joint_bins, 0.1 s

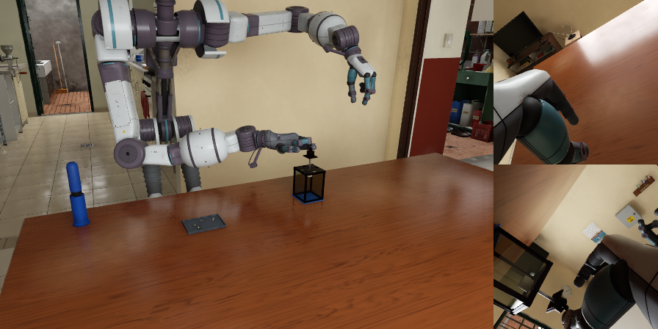R joints 38 1 -68 96 -68 -33 -14, 589 341 164, 99 0 13, -1 100 3, 26, tips 21 26 153, 22 90 155, 8 54 93. L joints 90 111 -80 118 76 -44 27, 476 648 294, 0 0 -100, -98 -18 0, 19, tips 21 -31 153, 23 -85 155, 8 -54 93. Torso joints 502. Base. Camera 1620 -302 522, -87 36 -33, 39 92 0

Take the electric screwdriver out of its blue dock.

127 128 127 129 128 127 127 55 128 128 128 128 128 128 128 128 128 128 128 128 128 128 128 128 39 128 128 128 128 128 128 128 128 128 128 128 128 128
